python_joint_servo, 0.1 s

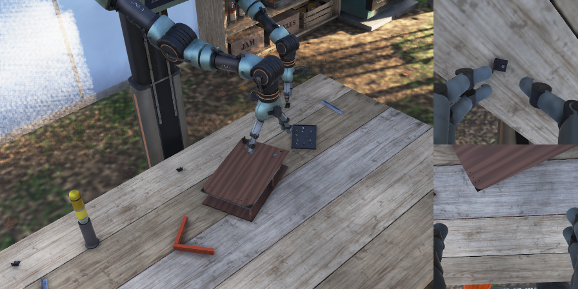R joints 47 -20 45 -13 -94 -76, 619 -45 1069, 0 0 -100, 0 100 0, 126, tips 0 -75 146, 12 74 147, -12 74 147. L joints -27 30 88 31 -62 131, 241 421 826, 0 0 -100, 66 -75 0, 30, tips 0 24 145, 12 -23 147, -12 -23 147. Torso joints 943. Base. Camera 1482 -855 2012, -63 45 -63, 63 77 -8
right.servo_j([0.823, -0.345, 0.793, -0.233, -1.645, -1.330])
right.gripper.move(0.126)
right.move_thumb(0.000, -0.075, 0.146)
right.move_index(0.012, 0.074, 0.147)
right.move_middle(-0.012, 0.074, 0.147)
left.servo_j([-0.466, 0.532, 1.544, 0.539, -1.080, 2.283])
left.gripper.move(0.030)
left.move_thumb(0.000, 0.024, 0.145)
left.move_index(0.012, -0.023, 0.147)
left.move_middle(-0.012, -0.023, 0.147)
torso.move(0.943)
base.move(0.000, 0.000, 0.000)

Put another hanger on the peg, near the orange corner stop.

left.servo_j([-0.440, 0.501, 1.511, 0.517, -1.077, 2.204])
left.gripper.move(0.027)
left.move_thumb(0.000, 0.021, 0.144)
left.move_index(0.012, -0.021, 0.146)
left.move_middle(-0.012, -0.019, 0.146)
